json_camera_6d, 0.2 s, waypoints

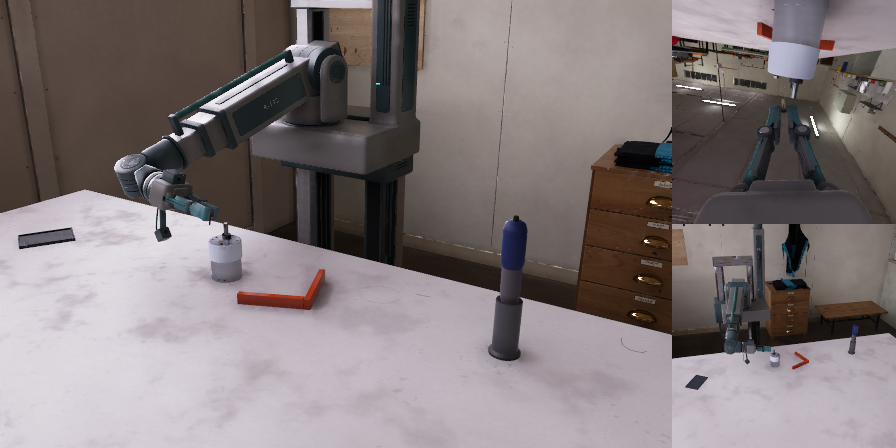R -246 -22 1227, 77 34 -54, 60 -10 79, 8. Base. Camera 515, 0 -94 -34
{"arm": {"position": [-0.246, -0.022, 1.227], "rotation": [-0.219, 0.934, 0.282, 0.602, -0.098, 0.792], "gripper": 0.008}, "base": [0.000, 0.000, 0.000]}

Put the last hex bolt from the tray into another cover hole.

{"arm": {"position": [-0.239, -0.012, 1.227], "rotation": [-0.064, 0.931, 0.358, 0.638, -0.238, 0.732], "gripper": 0.000}, "base": [0.000, 0.000, 0.000]}
